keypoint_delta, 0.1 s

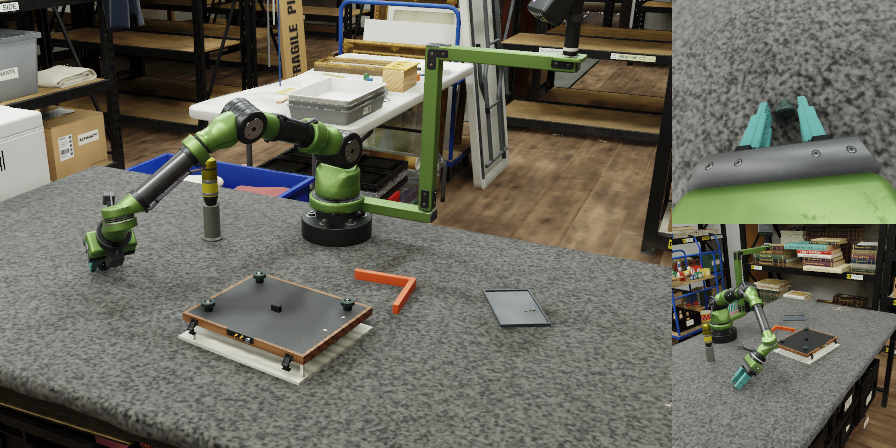R -495 710 1578, -37 70 61, 85 0 52, 38. Camera 731, 0 36 93, 100 -1 0

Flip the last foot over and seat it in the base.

R500500500533501519468501480
